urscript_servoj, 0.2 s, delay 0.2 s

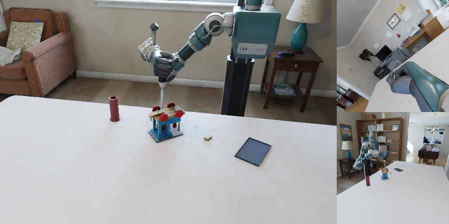R joints 4 41 28 115 92 -55 52, 511 -283 320, 35 93 -11, 94 -34 3, 0, tips 35 65 102, 20 41 65, 5 39 66, -10 34 65, -21 30 63. Torso joints 634. Base. Camera 1397 -190 662, -85 -13 -51, -15 99 1
servoj([0.0673, 0.7193, 0.4941, 2.0052, 1.6035, -0.9667, 0.9021])
rq_move(255)
set_thumb([0.035, 0.065, 0.102])
set_index([0.020, 0.041, 0.065])
set_middle([0.005, 0.039, 0.066])
set_ring([-0.010, 0.034, 0.065])
set_little([-0.021, 0.030, 0.063])
set_torso([0.634])
set_base([0.000, 0.000, 0.0000])

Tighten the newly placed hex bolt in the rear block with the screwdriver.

servoj([0.0679, 0.7236, 0.4936, 2.0057, 1.6021, -0.9686, 0.9028])
set_thumb([0.035, 0.066, 0.102])
set_index([0.021, 0.045, 0.054])
set_middle([0.005, 0.045, 0.055])
set_ring([-0.011, 0.042, 0.045])
set_little([-0.023, 0.041, 0.048])
set_base([0.000, 0.000, 0.0001])
